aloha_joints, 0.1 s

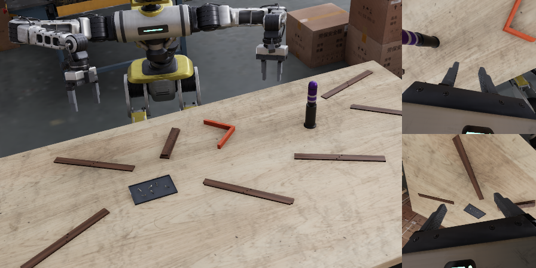R joints 122 61 -109 117 91 -80 -4, 446 -250 228, 35 0 -94, -81 50 -30, 110. L joints 125 109 -107 126 89 -97 -8, 297 431 169, 21 -4 -98, -44 -90 -6, 46. Torso joints 334. Base. Camera 1942 78 1139, -81 3 -59, 9 99 -7
[2.180, 1.898, -1.876, 2.202, 1.552, -1.690, -0.133, 0.42, 2.133, 1.057, -1.898, 2.046, 1.594, -1.401, -0.077, 1.00, 0.334, 0.000, 0.000, 0.000]

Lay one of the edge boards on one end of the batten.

[2.179, 2.009, -1.895, 2.146, 1.427, -1.673, -0.031, 0.42, 2.129, 1.057, -1.901, 2.049, 1.588, -1.396, -0.073, 1.00, 0.337, 0.000, 0.000, 0.000]
